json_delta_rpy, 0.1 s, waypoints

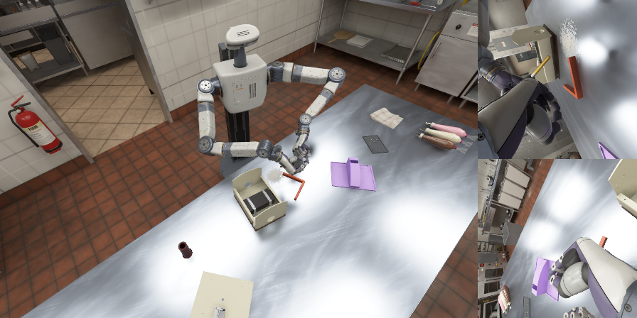R 671 100 188, 10 99 -14, 80 -16 -58, 0, tips 17 33 122, 22 41 122, 5 34 118, -10 39 75, -21 38 73. L 586 160 97, 84 16 -51, -14 99 7, 0, tips 17 -38 106, 19 -51 108, 7 -44 71, -10 -41 62, -21 -40 57. Base. Camera 1259 -408 1075, -64 18 -75, 34 94 -7

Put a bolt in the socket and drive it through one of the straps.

{"right": {"position": {"x": 0.1, "y": 0.8, "z": -1.4}, "rotation": {"roll": -0.2, "pitch": 0.0, "yaw": 0.0}, "thumb": {"thumb_x": 5.1, "thumb_y": 18.3, "thumb_z": -6.3}, "index": {"index_x": -4.7, "index_y": -12.2, "index_z": -7.1}, "middle": {"middle_x": -0.1, "middle_y": -1.2, "middle_z": -0.9}, "ring": {"ring_x": -0.1, "ring_y": 1.6, "ring_z": -9.1}, "little": {"little_x": -0.1, "little_y": 1.5, "little_z": -14.9}}, "left": {"position": {"x": -0.5, "y": -19.7, "z": -0.5}, "rotation": {"roll": 2.5, "pitch": -1.7, "yaw": -7.4}, "thumb": {"thumb_x": -0.2, "thumb_y": -0.9, "thumb_z": -0.9}, "index": {"index_x": 0.0, "index_y": 1.4, "index_z": -0.9}, "middle": {"middle_x": -0.1, "middle_y": 0.0, "middle_z": -0.1}, "ring": {"ring_x": -0.1, "ring_y": 0.9, "ring_z": 0.7}, "little": {"little_x": 0.2, "little_y": 0.0, "little_z": 0.8}}, "base": {"forward": -0.2, "left": 0.1, "turn_left": 0.0}}
